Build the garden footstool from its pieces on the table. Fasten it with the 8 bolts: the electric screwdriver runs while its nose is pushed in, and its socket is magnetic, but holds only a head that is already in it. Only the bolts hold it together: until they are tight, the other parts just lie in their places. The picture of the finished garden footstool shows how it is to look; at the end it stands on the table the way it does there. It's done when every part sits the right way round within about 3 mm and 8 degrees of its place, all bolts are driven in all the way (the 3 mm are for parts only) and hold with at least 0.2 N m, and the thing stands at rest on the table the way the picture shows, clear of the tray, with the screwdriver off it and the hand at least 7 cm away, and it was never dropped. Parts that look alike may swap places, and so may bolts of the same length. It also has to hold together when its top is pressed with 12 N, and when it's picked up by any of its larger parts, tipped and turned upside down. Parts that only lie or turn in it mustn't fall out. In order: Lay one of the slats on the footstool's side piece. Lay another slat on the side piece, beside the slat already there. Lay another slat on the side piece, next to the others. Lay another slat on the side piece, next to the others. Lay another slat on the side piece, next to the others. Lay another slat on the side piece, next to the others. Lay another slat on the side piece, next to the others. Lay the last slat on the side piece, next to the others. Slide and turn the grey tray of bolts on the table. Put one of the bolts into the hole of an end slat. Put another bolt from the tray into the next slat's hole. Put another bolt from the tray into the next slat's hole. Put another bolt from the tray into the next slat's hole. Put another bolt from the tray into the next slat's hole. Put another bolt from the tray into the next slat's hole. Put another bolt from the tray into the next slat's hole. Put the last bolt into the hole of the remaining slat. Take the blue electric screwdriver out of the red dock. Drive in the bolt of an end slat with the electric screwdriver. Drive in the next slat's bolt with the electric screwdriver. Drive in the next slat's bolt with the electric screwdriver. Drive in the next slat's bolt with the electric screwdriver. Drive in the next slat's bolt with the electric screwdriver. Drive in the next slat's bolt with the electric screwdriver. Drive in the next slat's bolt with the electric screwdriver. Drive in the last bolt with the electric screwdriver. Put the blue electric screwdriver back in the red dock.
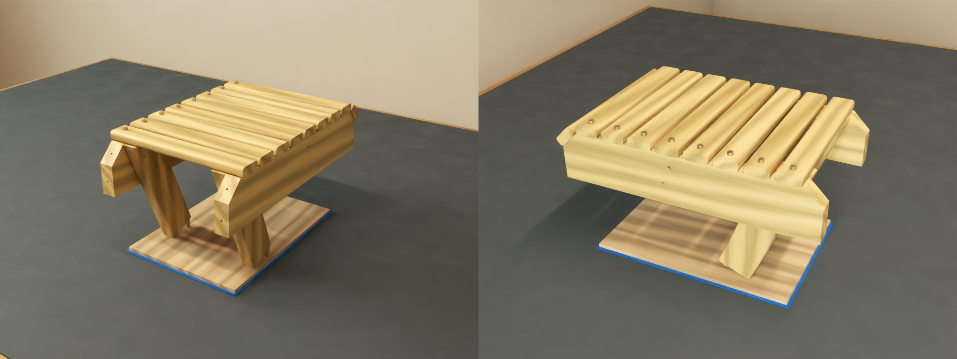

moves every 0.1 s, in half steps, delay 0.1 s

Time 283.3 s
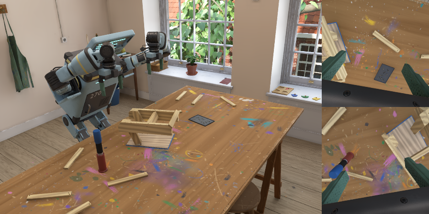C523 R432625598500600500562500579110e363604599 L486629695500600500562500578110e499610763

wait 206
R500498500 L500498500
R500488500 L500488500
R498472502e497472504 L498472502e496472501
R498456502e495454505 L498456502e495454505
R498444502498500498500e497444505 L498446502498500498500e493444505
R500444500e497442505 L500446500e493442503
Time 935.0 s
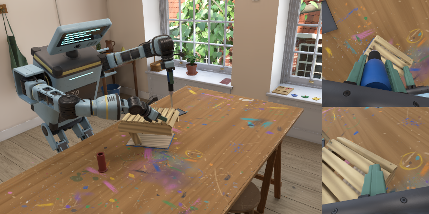C523 R499668598569560540551500414000e386628564 L509628637510599501512500401036e481595706

hold
hold
hold
hold
hold
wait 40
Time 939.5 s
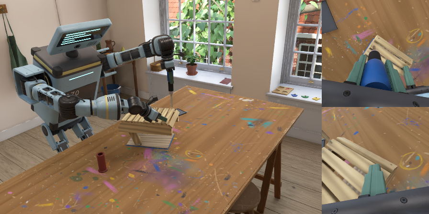C523 R499668598569560540551500414000e386628564 L509628637511599501512500401036e481595706

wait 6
L500502498
L500504498
L500504500
L500504500
L500504500
L500506500
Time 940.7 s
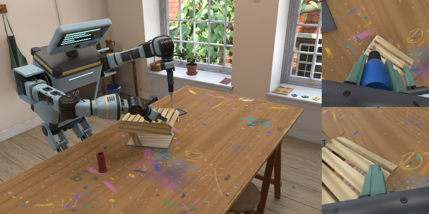C523 R499668598569560540551500414000e386628564 L509630636511599501512500401036e481596707

L502506500
L502508500
L502510500
L502510500
L502510498
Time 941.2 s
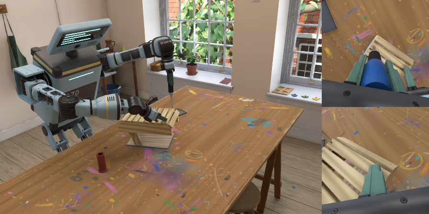C523 R499668598569560540551500414000e386628564 L509630637511599501512500401036e481596707

L502510498
L502510500
hold
hold
L502508498
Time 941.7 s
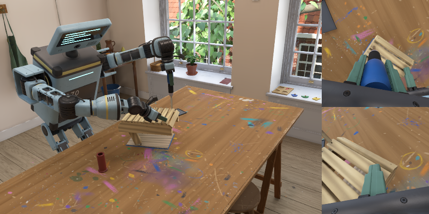C523 R499668599569560540551500414000e386628564 L509631637510599501512500401036e481597707

L502510498
hold
L502510500
hold
hold
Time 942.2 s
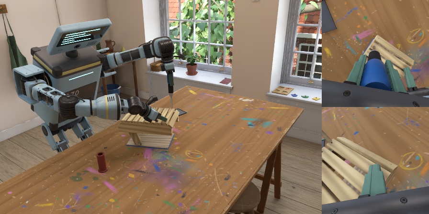C523 R499668599569560540551500414000e386628564 L509631637511599501512500401036e481597707

L502510498
L502512498
hold
hold
hold
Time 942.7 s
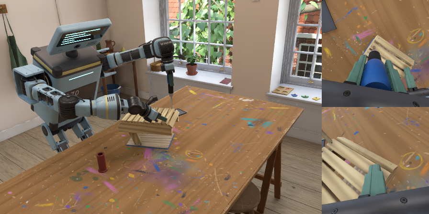C523 R499668599569560540551500414000e386628564 L509631636511599501512500401036e481597707

hold
hold
L502510500
hold
hold
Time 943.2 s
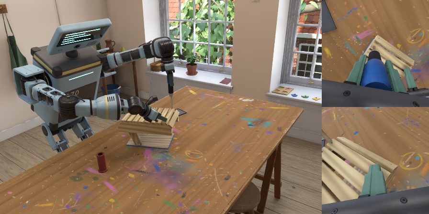C523 R499668599569560540551500414000e386628564 L509632637511599501512500401036e481597707

L504510499
hold
L502510500
L502510500
hold
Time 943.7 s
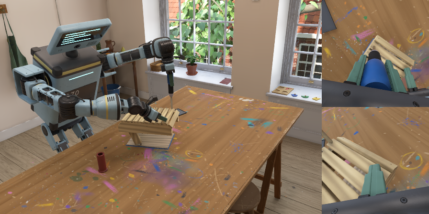C523 R499668599569560540551500414000e386628564 L509632637511599501512500401036e481597707

hold
L502510498
hold
L502512500
hold
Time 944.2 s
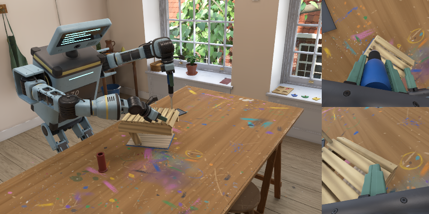C523 R499668599569560540551500414000e386628564 L509632636511599501512500401036e481597707

hold
hold
hold
L502512498
hold
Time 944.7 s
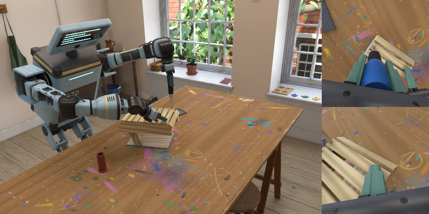C523 R499668599569560540551500414000e386628564 L509632637511599501512500401036e481598707

hold
L504510499
hold
hold
L502510500
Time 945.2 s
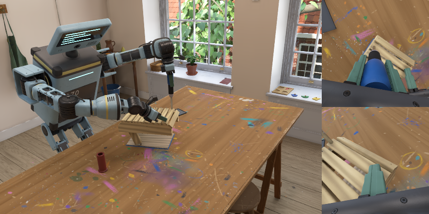C523 R499668599569560540551500414000e386628564 L509633636510599501512500401036e481598707

hold
L502512498
hold
L502512500
hold
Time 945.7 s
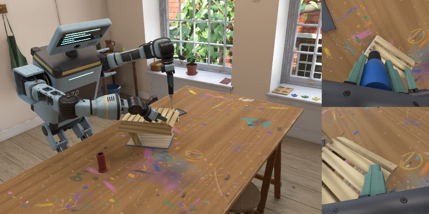C523 R499668599569560540551500414000e386628564 L509633636511599501512500401036e481598707

hold
hold
hold
hold
hold
